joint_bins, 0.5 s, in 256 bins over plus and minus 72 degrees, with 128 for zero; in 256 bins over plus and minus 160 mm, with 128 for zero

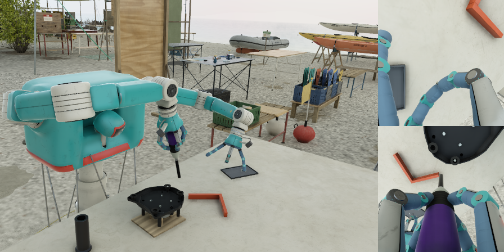R joints 104 29 -75 95 -75 73 109, 394 60 259, 0 27 -96, -93 35 10, 28, tips 0 -22 120, 20 0 119, 0 19 119, -21 0 119. L joints 26 73 -26 96 -78 82 -45, 414 394 85, -3 -47 -88, 45 -79 40, 0, tips 0 5 110, 81 0 119, 0 -6 110, -88 0 116. Torso joints 405. Base. Camera 1049 -732 675, -57 76 -32, 79 61 5

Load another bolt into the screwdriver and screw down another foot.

109 133 139 126 130 114 85 26 128 128 128 128 128 128 128 128 128 128 128 128 127 118 125 142 142 112 203 0 128 128 128 128 128 128 128 128 128 128 128 128 128 128 128 128
